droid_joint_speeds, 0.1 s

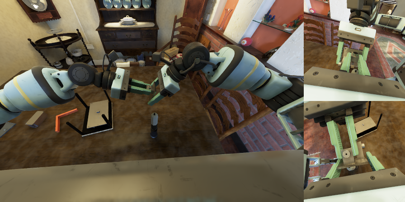R joints 96 37 -72 112 -82 66 -17, 431 -19 326, 0 63 -77, 100 -1 -1, 71. L joints 92 44 -75 115 119 -36 141, 426 -5 366, -1 -94 -35, -100 1 0, 21. Torso joints 476. Base. Camera 142 -5 633, 64 -4 -77, -6 -100 0

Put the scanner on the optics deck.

[0.09, 0.13, 0.13, -0.02, 0.21, 0.15, -0.10, 0.36, 0.00, 0.00, 0.00, 0.00, 0.00, 0.00, 0.00, 1.00, 0.000, 0.000, 0.000, 0.00]
